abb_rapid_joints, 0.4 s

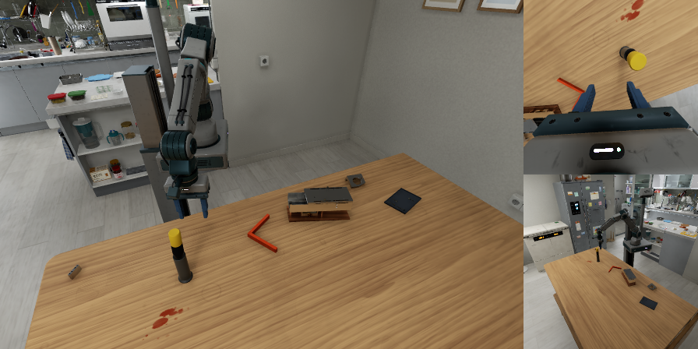R joints 70 35 -24 94 18 52 -7, 88 -549 254, 0 -4 -100, -100 6 -1, 58. Torso joints 571. Base. Camera 246 -1139 811, 6 81 -59, 100 -9 -2
MoveAbsJ [69.7,35.2,-24.4,94.2,17.6,52.4,-7.3], vmax, fine, tool0;
g_MoveTo 58.4;
Set_torso [571.4];
Set_base [0.0,0.0,0.0];

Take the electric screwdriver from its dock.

MoveAbsJ [77.5,40.8,-24.1,85.5,18.5,57.6,-12.7], vmax, fine, tool0;
